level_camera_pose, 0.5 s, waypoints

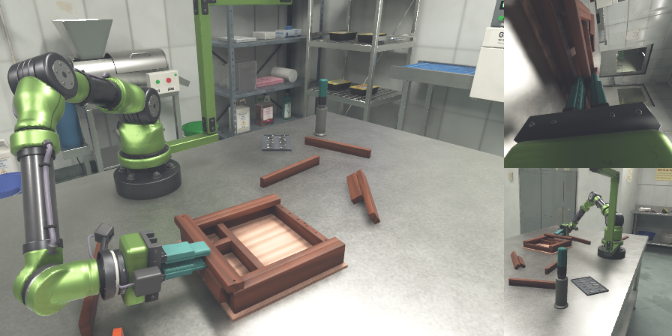R -91 370 476, 84 18 51, 16 -98 10, 14. Camera 432, -1 41 91, 100 2 0
R477593369584518551516402510014

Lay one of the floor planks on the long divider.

R477593369584518551516402509027
